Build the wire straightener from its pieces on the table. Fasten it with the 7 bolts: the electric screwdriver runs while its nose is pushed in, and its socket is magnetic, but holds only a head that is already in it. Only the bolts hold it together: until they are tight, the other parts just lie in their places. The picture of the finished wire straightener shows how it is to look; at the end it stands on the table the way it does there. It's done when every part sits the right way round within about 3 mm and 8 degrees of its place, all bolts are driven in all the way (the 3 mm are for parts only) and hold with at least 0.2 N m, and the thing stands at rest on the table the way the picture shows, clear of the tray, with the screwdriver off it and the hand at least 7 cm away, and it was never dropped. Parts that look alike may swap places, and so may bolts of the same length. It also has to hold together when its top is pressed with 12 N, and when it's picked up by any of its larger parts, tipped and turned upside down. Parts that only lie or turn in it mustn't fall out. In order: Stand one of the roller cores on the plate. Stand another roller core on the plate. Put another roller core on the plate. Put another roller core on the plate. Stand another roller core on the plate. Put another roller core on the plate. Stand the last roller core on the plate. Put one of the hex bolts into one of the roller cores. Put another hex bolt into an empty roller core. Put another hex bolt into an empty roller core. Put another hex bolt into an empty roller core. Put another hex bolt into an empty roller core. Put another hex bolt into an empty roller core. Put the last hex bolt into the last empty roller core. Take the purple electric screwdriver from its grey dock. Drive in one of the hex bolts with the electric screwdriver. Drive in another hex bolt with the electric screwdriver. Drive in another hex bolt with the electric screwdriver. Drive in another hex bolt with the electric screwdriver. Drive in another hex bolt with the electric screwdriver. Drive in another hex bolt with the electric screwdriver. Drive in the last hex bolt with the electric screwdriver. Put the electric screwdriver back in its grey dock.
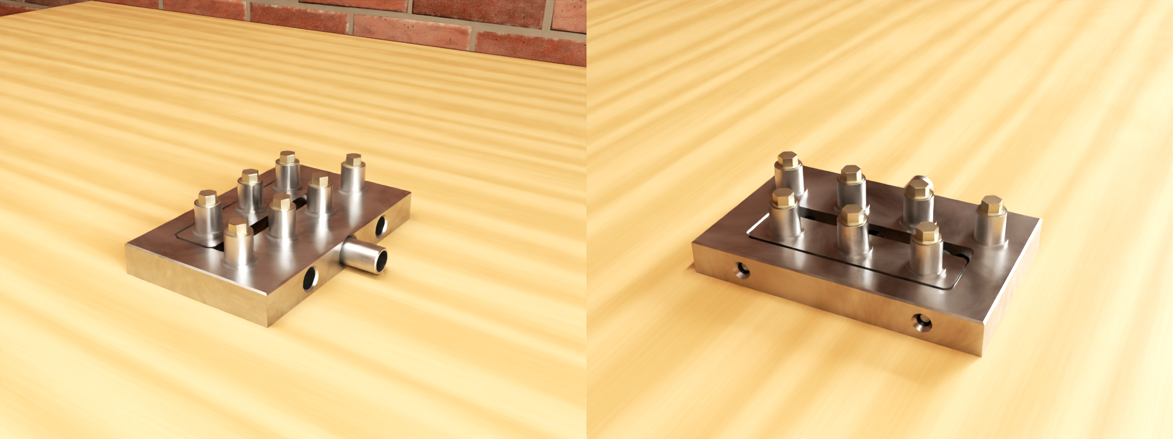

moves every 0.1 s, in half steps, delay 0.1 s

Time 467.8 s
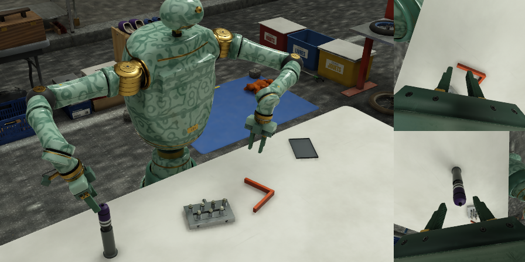C532 R425724508531594511468499595062e376668568 L560749615486599491579506438033e600689684

L542502543505568480500
L540504539505560483500
L536506532505546489500
L527510523504530493500
L516512515503514497500
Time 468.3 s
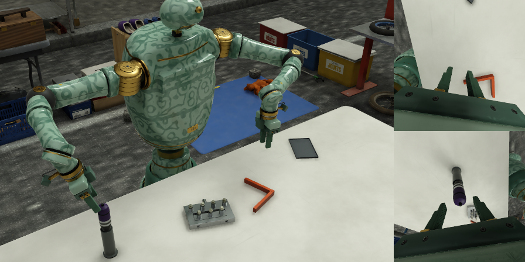C532 R425724508531594511468499595062e376668568 L571750625498600500535501406033e601688691

L507510507501504499500
hold
hold
hold
hold
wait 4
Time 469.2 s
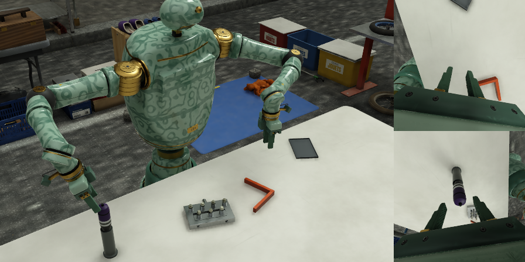C532 R425724508531594511468499595062e376668568 L572752626499600501531501405033e601689692

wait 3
R501502501
R503508503
R507522504
R511540505
R514552505
R517556505
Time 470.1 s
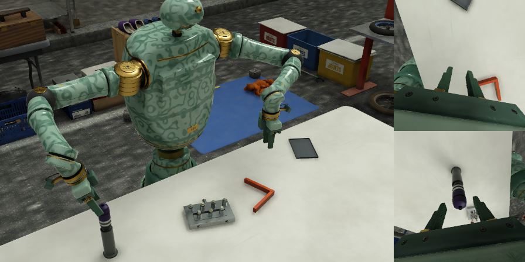C532 R427731509531594511468499595062e377669567 L572752626499600501531501405033e601689692

R519552507
R516538507
R511524505
R504514504
R501508504
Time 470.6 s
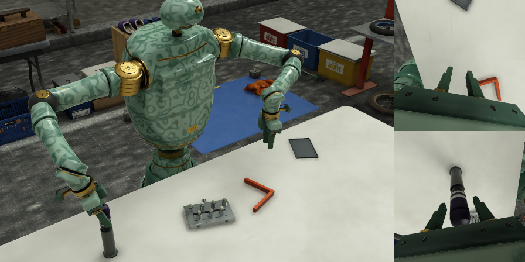C532 R431743511531594511468499595062e379670565 L572752626499600501531501405033e601689692

hold
R500500500
R500498500500500500460
R500498500500500500460
R500498500500500500460
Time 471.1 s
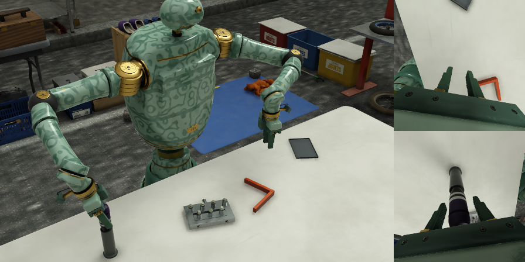C532 R431743511531594511468499595037e379670565 L572752626499600501531501405033e601689692

R499500501500500500490
R499500501500500500490
R499500501500500500490
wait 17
R500498503
R500492503
R501484501501500501500
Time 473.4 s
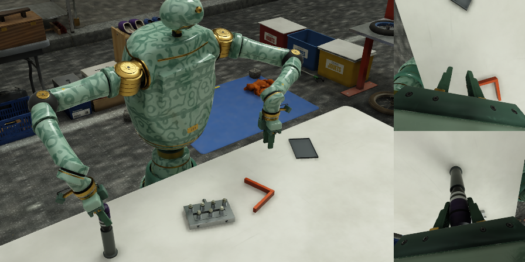C532 R431742511531594511468499595037e378670565 L572752626499600501531501405033e601689692

R501472501
R501456501
R499434501e492500511
R500416503
R502402504
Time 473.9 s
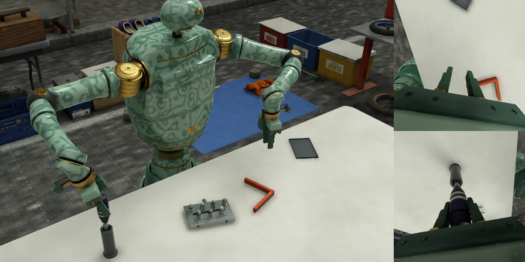C532 R431726511530595511468499595037e377669567 L572752626499600501531501405033e601690691

R510394510
R524402518
R546422527500498500500
R573450540500494500500
R589472546500488500500
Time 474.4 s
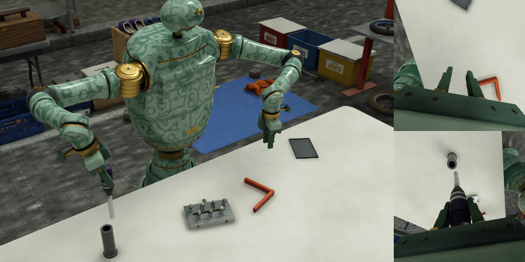C532 R444706518529595511465500594037e378667566 L572752626499600501531501405033e601690691

R594486549500484500500
R594492549500480500500
R593494550500476500500
R590496553500474500500e551512455
R589500555500474500500
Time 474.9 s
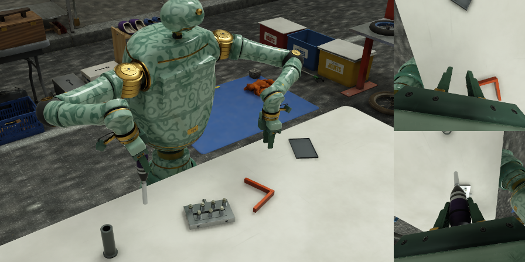C532 R470705532525595517446499584037e390672554 L573752626499600501531501405033e601689691

R586502555500474500500e564512456
R587504551500472500500
R590502548500472500500
R593504550501472499500
R594506552501472499500e596510467
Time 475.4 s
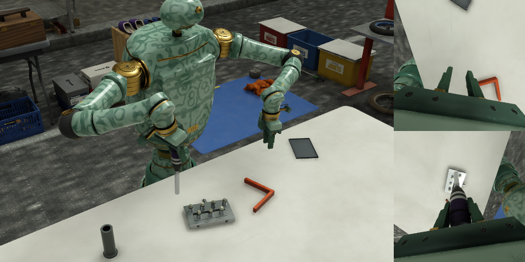C532 R492706545520595523427499569037e412676542 L572752626499600501531501405033e601689692

R594510552501472499500
R592516552500472497500
R587520553501476496500
R582526554503480497500
R576538545501484499500
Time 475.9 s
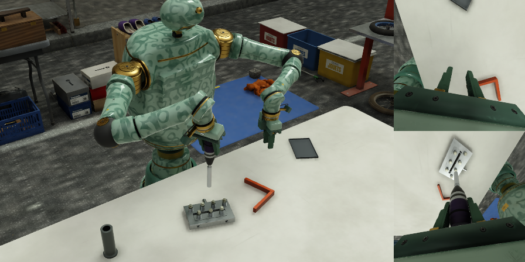C532 R519713561514595529412499547037e439681538 L572752626499600501531501405033e601689691

R562548534501490499500
R532550519
R509540505500500497500
R500522500
R499508499
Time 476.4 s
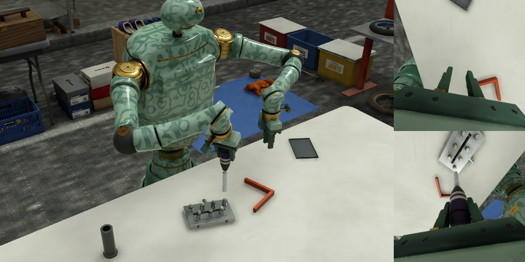C532 R526724564514594530410500545037e448688540 L572752626499600501531501405033e601689692

hold
hold
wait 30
R500496500
R500500500
R499508499
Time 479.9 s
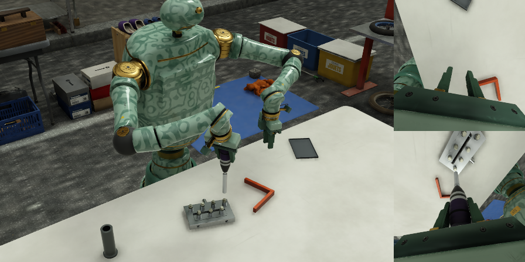C532 R526724564514594529411500545037e447689540 L572752626499600501531501405033e601689692

R499516499
R500520497
R500516500
R499508501
R497502500
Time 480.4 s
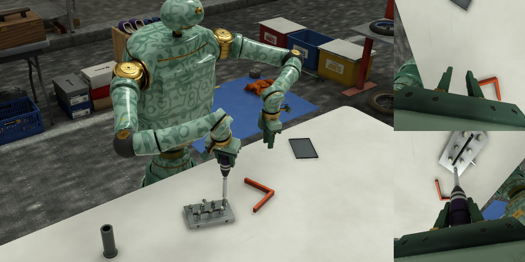C532 R526729564514594529411500545037e447692540 L572752626499600501531501405033e601689692

hold
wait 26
R500498500
R500504503
R500510503
R501508501
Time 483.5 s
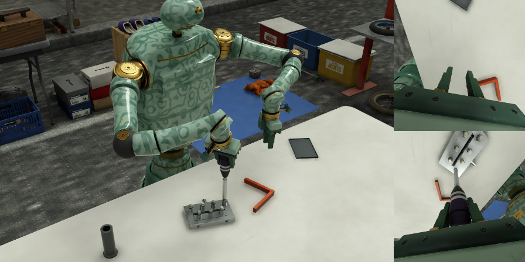C532 R526731564514594530411499545037e447693541 L572752626499600501531501405033e601689692

R501504499
R499504499
hold
R499504501
R501506501
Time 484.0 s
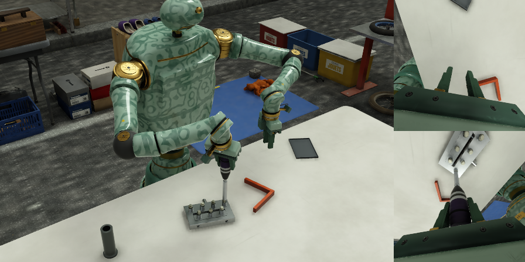C532 R526732563514595529411500545037e447693541 L572752626499600501531501405033e601689692

R501508501
R499508501
hold
R499508501
hold
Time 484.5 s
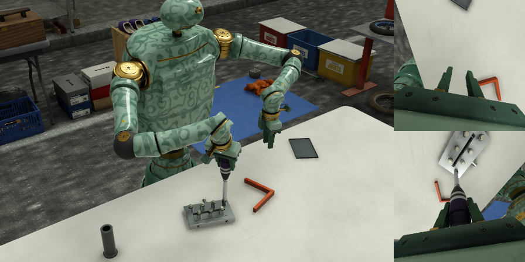C532 R526732564514595530411499545037e447693541 L572752626499600501531501405033e601689692

hold
hold
hold
hold
R497504500
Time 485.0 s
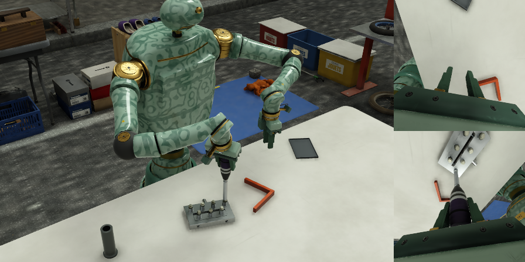C532 R527732564515594529411501545037e447694541 L572752626499600501531501405033e601689692

R497500503
hold
R499502504
R499500504
R497500503
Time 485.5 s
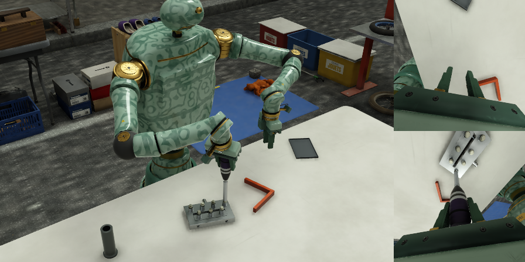C532 R527732563515595528411500545037e447693541 L572752626499600501531501405033e601689692

hold
R499504501
hold
R500506503
hold
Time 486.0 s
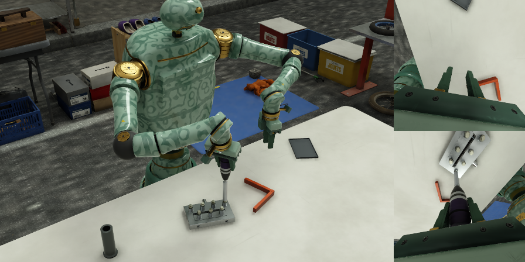C532 R527732563515595528411500545037e447693541 L572752626499600501531501405033e601689692

R497506503
R497506503
R497506503
hold
hold
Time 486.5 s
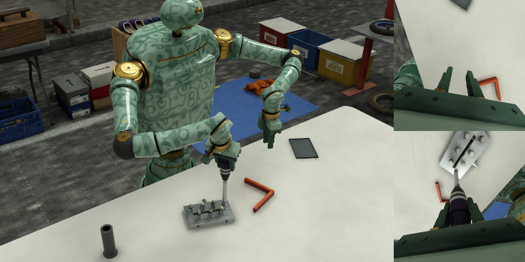C532 R526733563514595528411500545037e447693541 L572752626499600501531501405033e601689692

hold
R500504508
R500506511
R499506510
hold
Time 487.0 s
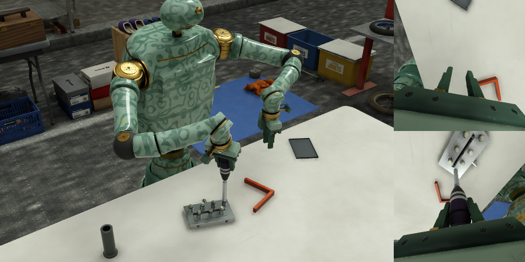C532 R526733564514595529411500545037e447694541 L572752626499600501531501405033e601689692

R500502500
R501504496
R501504496
R500504497
hold
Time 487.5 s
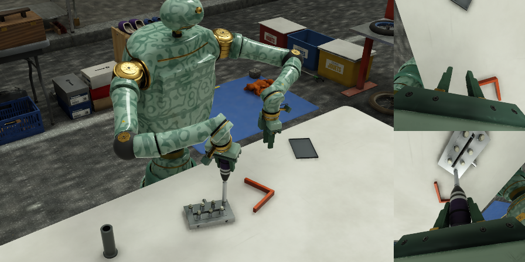C532 R526733564514594530411499545037e447694541 L572752626499600501531501405033e601689692

hold
hold
R500504500
R499506499
R499508499
hold
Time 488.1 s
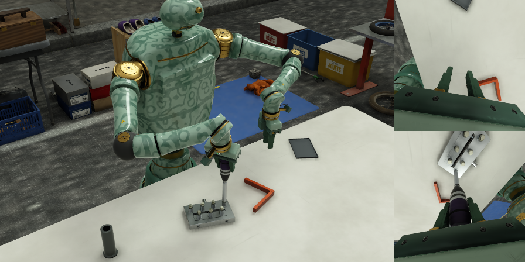C532 R526734563514594530411499545037e446694541 L572752626499600501531501405033e601689692

hold
R500508497
hold
hold
R500508500
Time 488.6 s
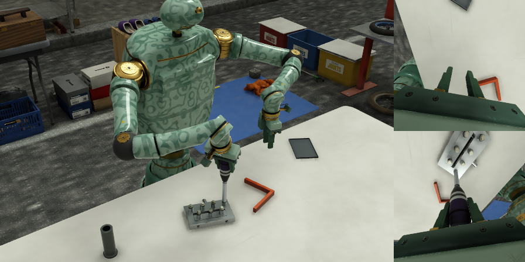C532 R526734563514594530411499545037e446695541 L572752626499600501531501405033e601689692

hold
hold
R499508499
hold
hold
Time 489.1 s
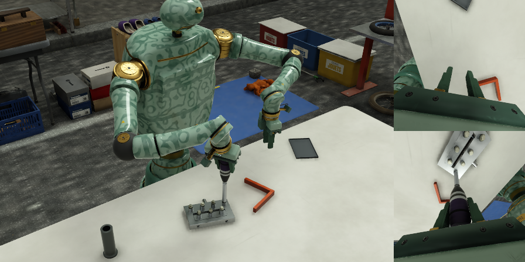C532 R526735563514594530411499545037e446695541 L572752626499600501531501405033e601689692

R501508499
hold
R499508499
R499508499
hold
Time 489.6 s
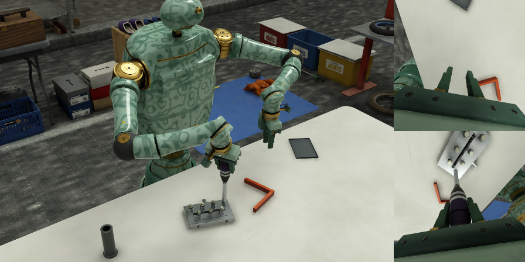C532 R526735563514594530411499545037e446695541 L572752626499600501531501405033e601689692

R500508500
hold
R499508499
R499508499
hold
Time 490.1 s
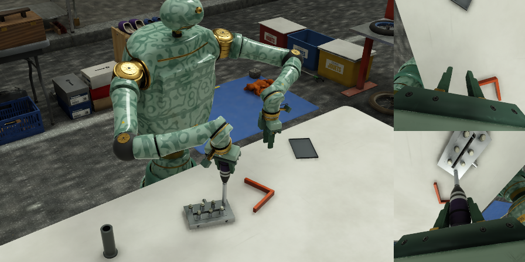C532 R526735563514594530411499545037e446695541 L572752626499600501531501405033e601689692

R500508500
R500510497
hold
hold
hold
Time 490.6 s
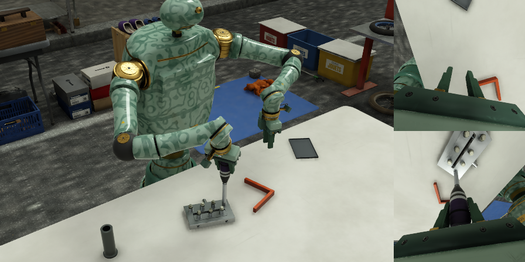C532 R526736563514594530411499545037e446695541 L572752626499600501531501405033e601689692

hold
hold
hold
Re497472492
hold
hold
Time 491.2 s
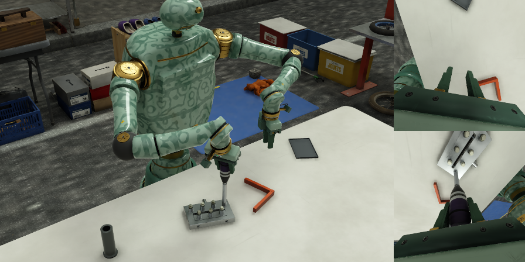C532 R526735563514594530411499545037e446691540 L572752626499600501531501405033e601689692

hold
hold
hold
hold
hold
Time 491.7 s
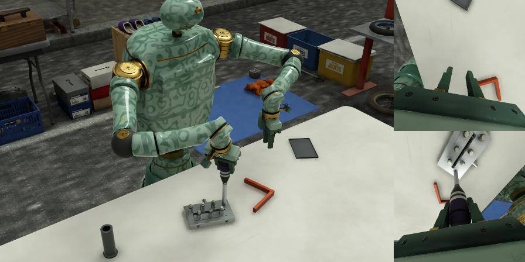C532 R526736563514594530411499545037e446691540 L572752626499600501531501405033e601689692

hold
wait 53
R499508499
R499502499
R499496499
R500486500
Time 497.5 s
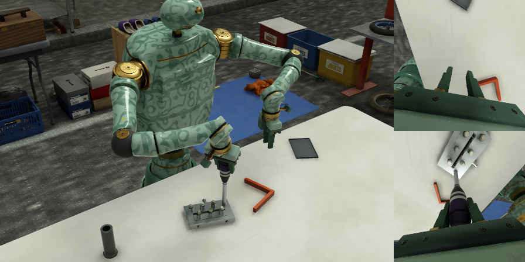C532 R526734563514594530411499545037e446691540 L572752626499600501531501405033e601689692

R498476493
R495462479
R492464465
R489482454
R491498452
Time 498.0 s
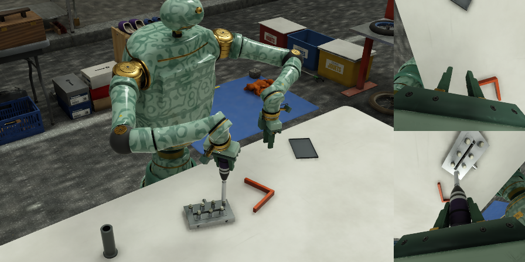C532 R525728556514594530411499545037e444687539 L572752626499600501531501405033e601689692

R495504473
R498504493
R499502501
hold
hold
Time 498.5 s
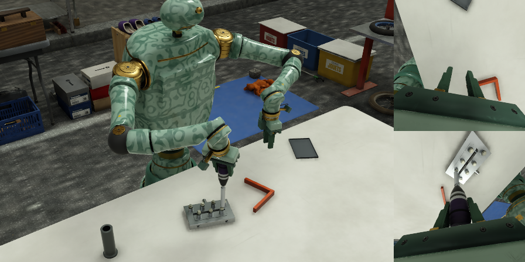C532 R524730553514594530411500545037e444687539 L572752626499600501531501405033e601689692

hold
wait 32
R499500501
R497502503
R496504501
R497504500
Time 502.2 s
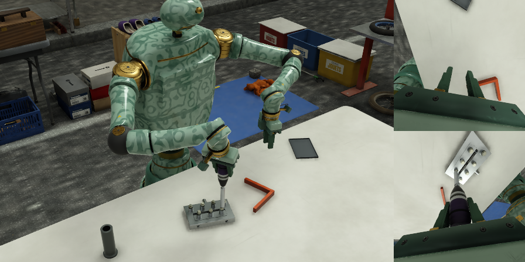C532 R524731553514595529411500545037e443688539 L572752626499600501531501405033e601689692

R500504500
R500502500
R499504501
hold
R499506501
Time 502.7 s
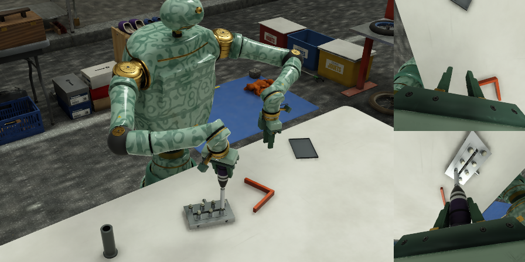C532 R524732553514594530411500545037e443688539 L572752626499600501531501405033e601689692

R497506500
R497506500
R499506499
hold
hold
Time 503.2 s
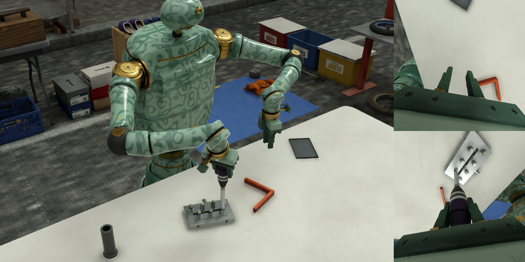C532 R524732553515594531411500545037e443689539 L572752626499600501531501405033e601689692

hold
hold
R496506499
hold
hold
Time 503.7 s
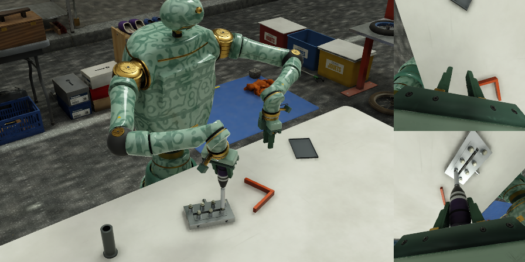C532 R524732553515594531411500545037e443689539 L572752626499600501531501405033e601689692

R497508497
hold
hold
hold
hold
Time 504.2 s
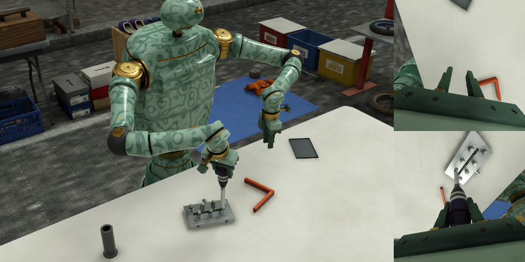C532 R524732553515594531411500545037e443689539 L572752626499600501531501405033e601689692

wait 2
R496504499
R496502499
R496502499
R497502497
R499500499
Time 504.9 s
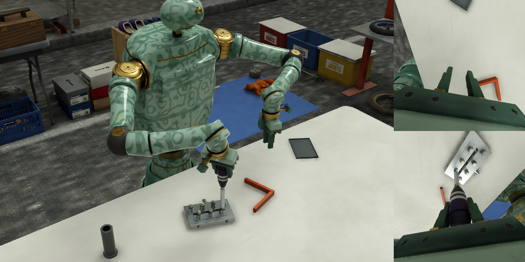C532 R524732553515594530411500545037e443689539 L572752626499600501531501405033e601689692

hold
hold
R497504500
R497506500
hold
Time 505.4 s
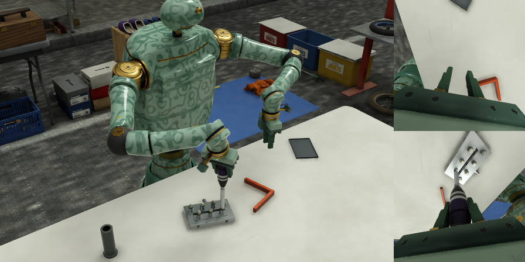C532 R524732553515594530411500545037e443689539 L572752626499600501531501405033e601689692

R499508499
hold
hold
R497506497
hold
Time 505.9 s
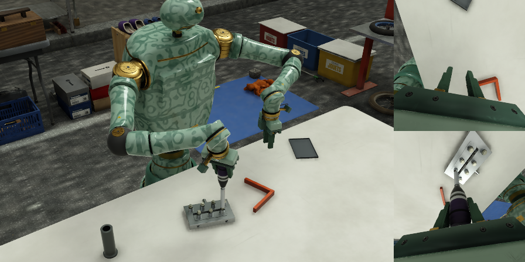C532 R524732553515594531411500545037e443689539 L572752626499600501531501405033e601689692

hold
hold
R496506496
R493508493
R491508492
hold
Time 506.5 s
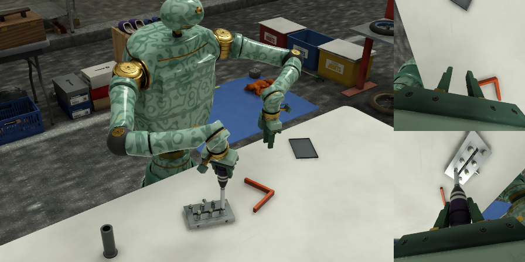C532 R523732552516594531411500545037e442689539 L572752626499600501531501405033e601689692

R497506500
R501508504
R501508504
R500506503
hold
